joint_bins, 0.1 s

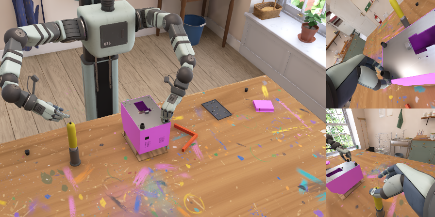R joints 129 60 19 64 -22 -63 -13, 549 -380 285, -17 77 -61, 98 22 0, 23, tips 12 15 105, 13 64 105, 5 37 62, -8 34 55. L joints 115 -2 9 53 -29 -35 -33, 652 26 200, 2 -2 -100, -50 87 -2, 18, tips 13 -17 105, 13 -61 105, 5 -36 60, -9 -34 53. Torso joints 706. Base. Camera 1664 -603 1218, -67 40 -63, 47 88 7

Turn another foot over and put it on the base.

128 128 128 128 128 128 128 72 128 128 128 128 128 128 128 128 128 128 128 128 128 128 128 128 128 128 128 62 128 128 128 128 128 128 128 128 128 128 128 128 128 128 128 128
